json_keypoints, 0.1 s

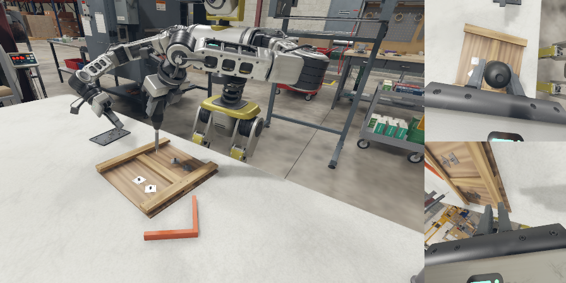R 427 -201 113, -20 64 -74, -20 -77 -61, 11. L 454 51 250, -7 -56 -82, -99 10 2, 36. Base. Camera 857 522 481, -73 -49 -48, -58 82 4
{"right": {"points": [451.0, -277.5, 202.2, 430.4, -188.7, 122.5, 424.0, -212.8, 103.5]}, "left": {"points": [462.7, 118.9, 348.8, 426.0, 54.1, 250.6, 481.5, 48.3, 249.6]}, "base": [0.0, 0.0, 0.000]}

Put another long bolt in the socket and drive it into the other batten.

{"right": {"points": [440.5, -289.4, 205.9, 418.4, -209.3, 117.9, 421.9, -234.5, 99.7]}, "left": {"points": [471.0, 140.7, 347.1, 432.7, 86.2, 244.6, 477.0, 74.8, 244.4]}, "base": [-0.2, 0.0, 0.000]}
